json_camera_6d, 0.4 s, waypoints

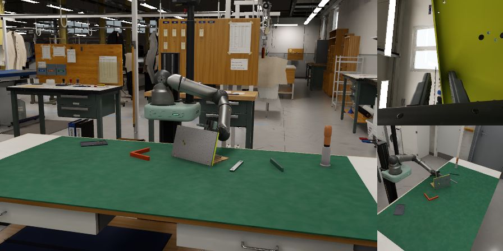R 50 18 1855, -61 -13 -78, -19 98 -2, 28. Base. Camera 532, 1 -98 -20
{"arm": {"position": [0.050, 0.018, 1.855], "rotation": [-0.767, -0.136, 0.628, -0.188, 0.982, -0.018], "gripper": 0.028}, "base": [0.000, 0.000, 0.000]}

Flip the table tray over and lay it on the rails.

{"arm": {"position": [0.062, 0.019, 1.868], "rotation": [-0.766, -0.134, 0.628, -0.167, 0.986, 0.006], "gripper": 0.028}, "base": [0.000, 0.000, 0.000]}
